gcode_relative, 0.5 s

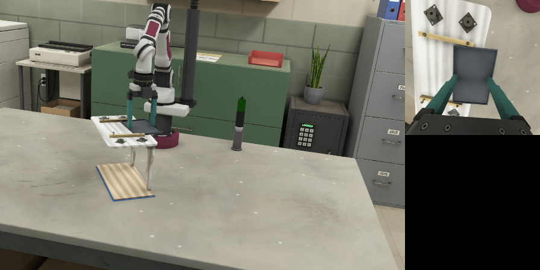R 395 39 207, -1 0 -100, -65 76 0, 71. Camera 1778 473 669, -94 -15 -32, -19 98 9

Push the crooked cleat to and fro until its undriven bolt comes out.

G91 G1 X-0.6 Y-0.4 Z-0.8 A0.2 B0.1 C0.3 S60.6
